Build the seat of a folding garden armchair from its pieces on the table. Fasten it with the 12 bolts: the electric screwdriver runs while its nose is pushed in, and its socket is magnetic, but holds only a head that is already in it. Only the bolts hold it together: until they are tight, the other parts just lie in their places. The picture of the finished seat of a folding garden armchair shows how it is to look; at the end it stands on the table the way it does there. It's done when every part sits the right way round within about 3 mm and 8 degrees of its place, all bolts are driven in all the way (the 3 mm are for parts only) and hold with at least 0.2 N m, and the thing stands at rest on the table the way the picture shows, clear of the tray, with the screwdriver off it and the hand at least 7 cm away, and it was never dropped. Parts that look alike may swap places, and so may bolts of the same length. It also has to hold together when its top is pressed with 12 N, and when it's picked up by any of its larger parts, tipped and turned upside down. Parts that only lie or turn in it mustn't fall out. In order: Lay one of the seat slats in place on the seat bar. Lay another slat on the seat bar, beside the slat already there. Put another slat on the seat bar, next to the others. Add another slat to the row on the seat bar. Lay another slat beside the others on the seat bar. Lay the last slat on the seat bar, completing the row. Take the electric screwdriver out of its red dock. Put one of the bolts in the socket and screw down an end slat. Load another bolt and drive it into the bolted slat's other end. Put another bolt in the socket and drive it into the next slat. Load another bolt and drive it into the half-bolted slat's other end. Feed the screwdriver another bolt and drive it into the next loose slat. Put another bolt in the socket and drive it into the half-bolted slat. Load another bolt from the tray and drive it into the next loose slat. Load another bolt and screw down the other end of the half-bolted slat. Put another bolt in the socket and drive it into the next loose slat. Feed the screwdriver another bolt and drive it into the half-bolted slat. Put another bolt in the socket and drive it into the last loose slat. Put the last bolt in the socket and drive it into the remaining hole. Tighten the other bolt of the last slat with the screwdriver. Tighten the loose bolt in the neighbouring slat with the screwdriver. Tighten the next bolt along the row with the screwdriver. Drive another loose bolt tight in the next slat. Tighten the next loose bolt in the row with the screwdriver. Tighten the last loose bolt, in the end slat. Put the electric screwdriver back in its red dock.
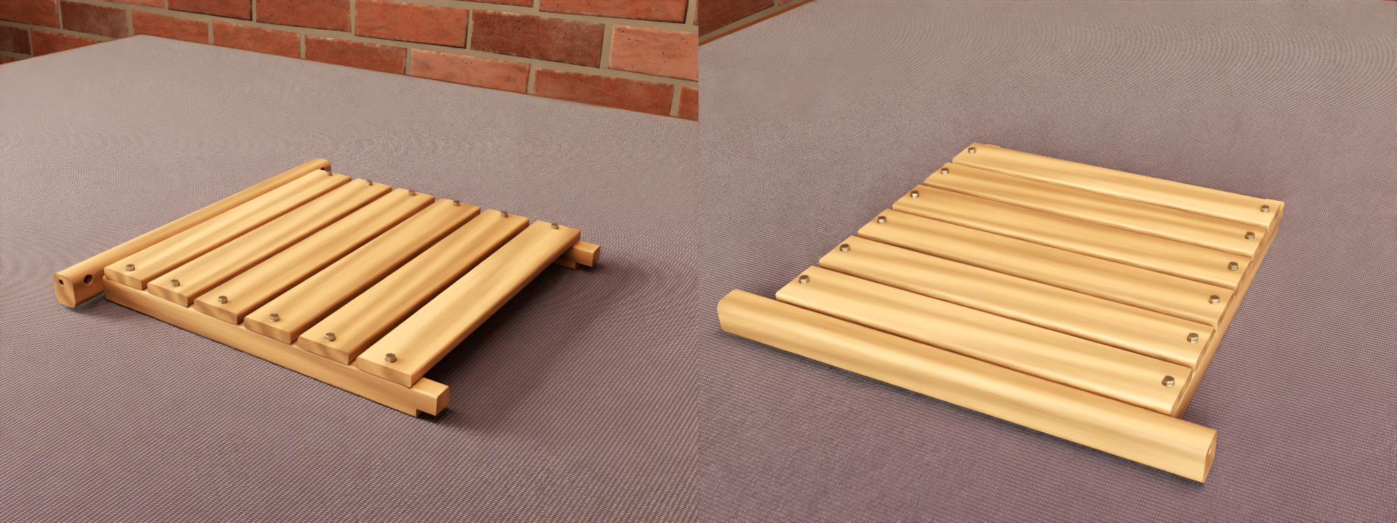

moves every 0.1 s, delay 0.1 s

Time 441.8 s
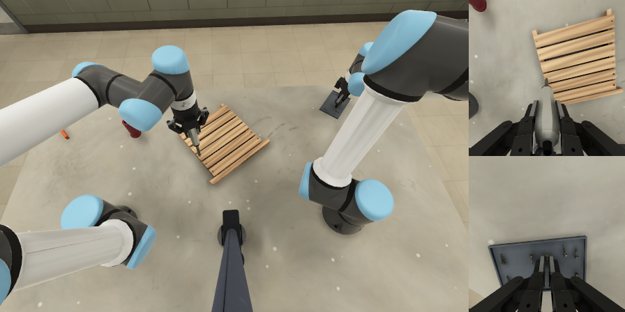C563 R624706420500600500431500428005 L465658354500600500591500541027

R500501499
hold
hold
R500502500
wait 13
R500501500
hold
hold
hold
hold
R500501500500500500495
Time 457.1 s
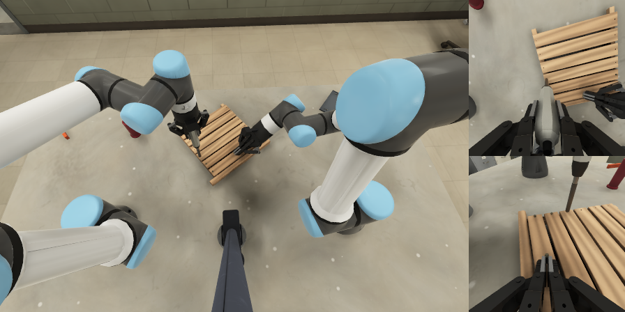C563 R504699356430563468458499591002 L465661354501600500591499541027

L501486500500500499500
L502481499501500498500
L504480496502499495500
R500503500 L507480493504499489500
R500501500 L509483490507499484500
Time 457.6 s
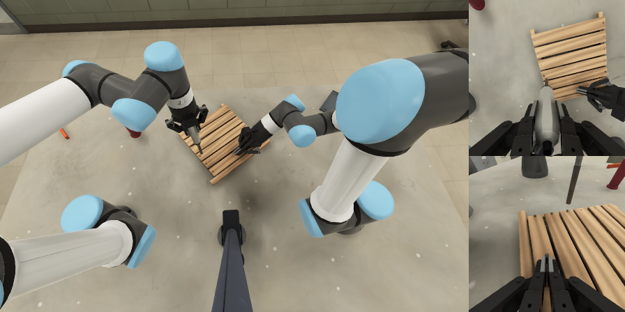C563 R504699356429563468458499591002 L466654353505600502591495541027

R500498500 L511488486510499480500
R500494500 L513494485511500478500
R500490500 L515500486510501479500
R500488500 L514504489508501483500
R500489500 L513506493506501489500
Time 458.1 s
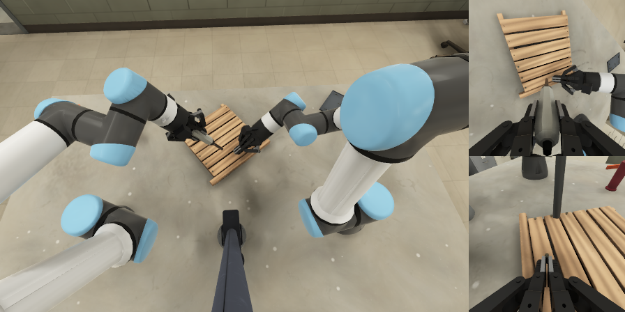C563 R504696356430564469459499591002 L473649345542589518581454537027

R500491500 L511508497503501494500
R500494500 L507508500501501497500
R500496500 L504506502
L503505501
L502503501
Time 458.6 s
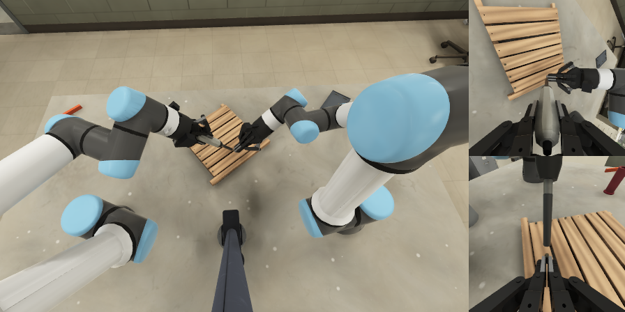C563 R504693356430564469459499591002 L478653345549584521577446534027

L501502501
L501501500
R500499500 L501501500
hold
hold
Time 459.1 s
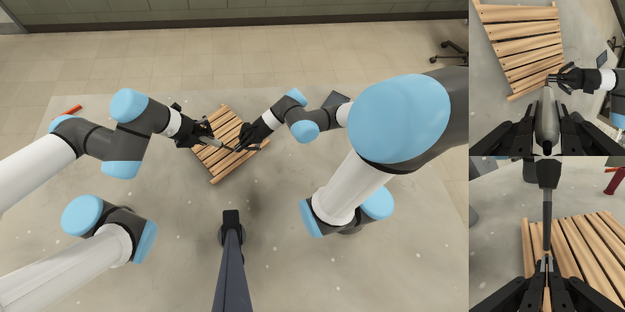C563 R504692356430564469459499591002 L478655345549584521577446534027

L500499500
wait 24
L501499500
L502499500501499500500
L502500500
L502501500
L502502500
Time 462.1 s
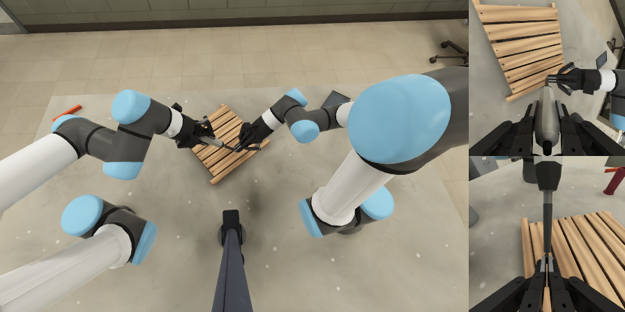C563 R504692356430564469458499591002 L479655345549584522577446535027

L501502500
L500501501499499499500
L500500501497496498500
L501500500493488497500
L501499500488478494500
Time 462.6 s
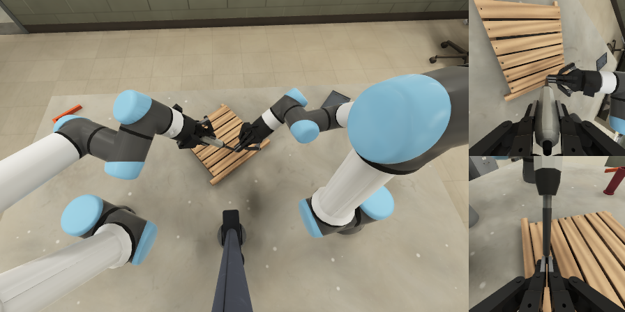C563 R504692356430564469458499591002 L480656345549584522575446538027

L500499500485472492500
L500500499483470491500
L500500499489480494500
L500500500499498499500
L500500501509516504500
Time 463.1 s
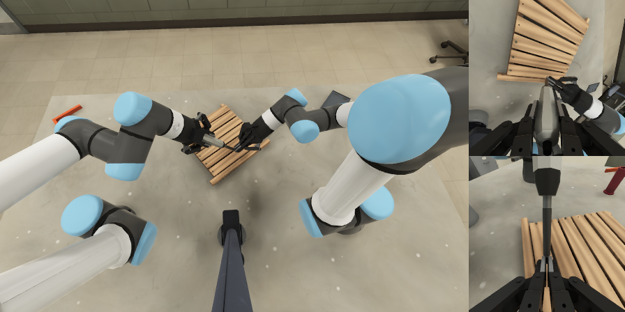C563 R504692356430564469458499591002 L480656345549584523544454577027

L500500501517529508500
R500500500 L501500500521536510500
L501500500522539511500
L500500500522539511500
L500500500522539511500
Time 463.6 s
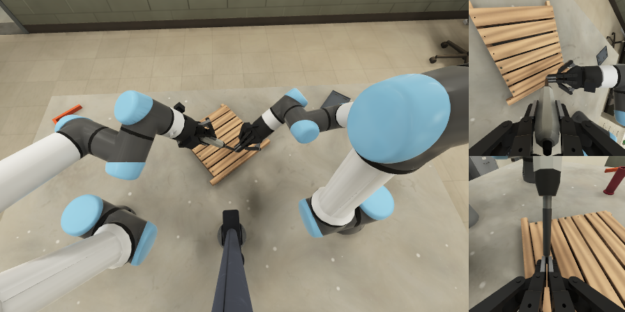C563 R504693356430564469459499591002 L480656345549584522583447519027

L500500500517530508500
L500500500509515504500
L500500500499498500500
L500500501491484496500
L500500500486477494500
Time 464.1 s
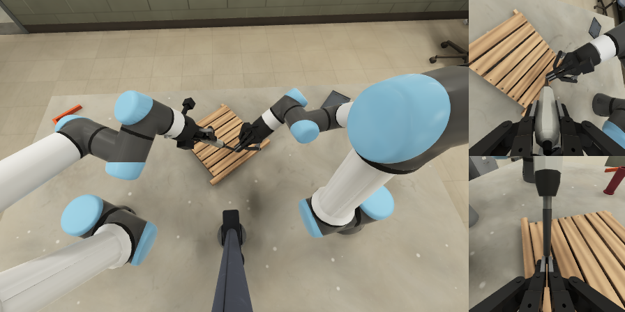C563 R504693356430564469459499591002 L480656345549584522587453487027

L500500500485474493500
L500500500487477494500
L500500500490483495500
L501500500494490497500
L501500500498496499500
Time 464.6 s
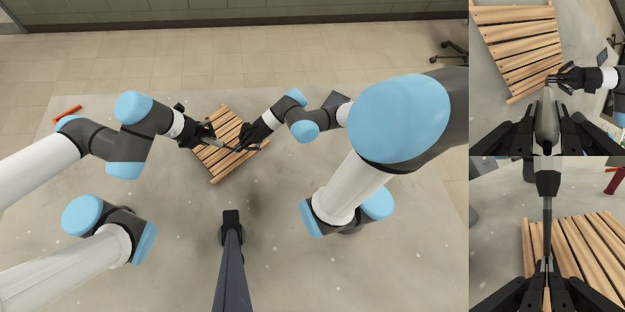C563 R504693356430564469458499591002 L480656345549584522578446532027

L500500500
hold
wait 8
L500500500500499500500
hold
hold
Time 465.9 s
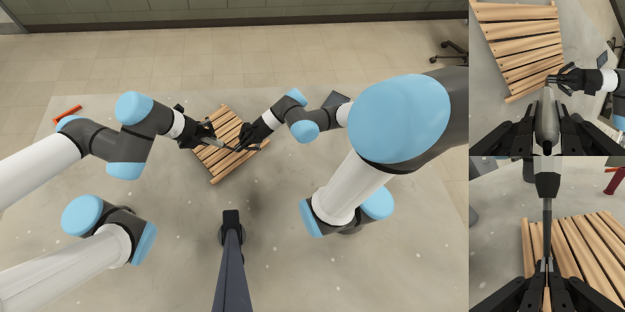C563 R504692356430564469459499591002 L480656345549584522577446534027

L500499500500500500500
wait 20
R500500500500500500514
R500500500500500500509
hold
hold
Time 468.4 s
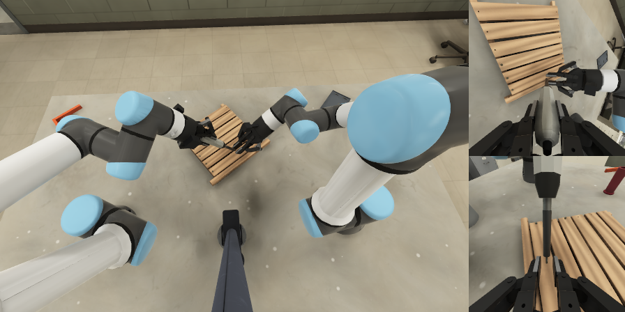C563 R504692356430564469459499591020 L480656345549584522577446534027

hold
hold
hold
hold
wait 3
R502498501 L499499500
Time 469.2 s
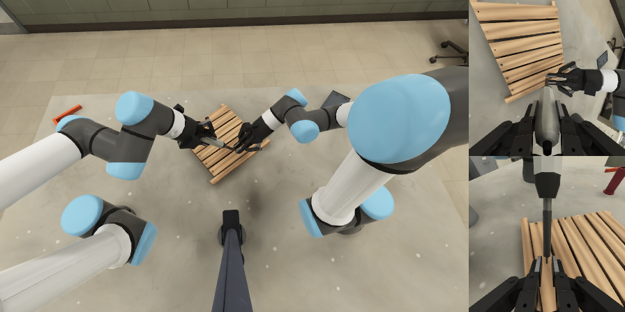C563 R504692356430564469459499591015 L480656345549584522577446534027

R506495503 L499497500
R510489505 L498494499
R514484507 L497490501499500500500
R520480510501499499500 L501486509498500502500
R526477513503498499500 L509484520497500505500
